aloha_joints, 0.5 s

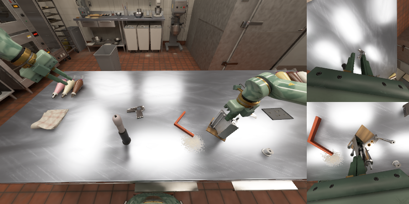R joints 108 69 -113 105 -116 87 2, 458 -381 148, 2 1 -100, 15 -99 -1, 1. L joints 98 69 -76 87 -107 93 34, 558 399 309, 34 -32 -88, 61 -64 47, 19. Torso joints 303. Base. Head 0 46. Camera 160 0 579, 69 0 -72, 0 -100 0
[1.711, 1.211, -1.329, 1.525, -1.868, 1.625, 0.593, 0.17, 1.882, 1.203, -1.981, 1.837, -2.028, 1.522, 0.031, 0.01, 0.303, 0.000, 0.000, 0.000, 0.000, 0.807]

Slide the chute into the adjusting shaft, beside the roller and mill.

[1.703, 1.207, -1.331, 1.520, -1.866, 1.617, 0.594, 0.17, 1.885, 1.161, -2.007, 1.817, -2.027, 1.522, 0.029, 0.00, 0.306, 0.000, 0.000, 0.000, -0.002, 0.808]
